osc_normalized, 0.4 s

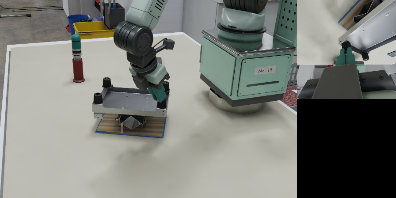R 353 142 139, -42 -26 -87, 50 -86 2, 6. Camera 674 1009 591, -28 -85 -45, -95 31 2

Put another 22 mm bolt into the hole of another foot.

[0.001, 0.000, 0.022, 0.000, 0.000, 0.000, 1.00]
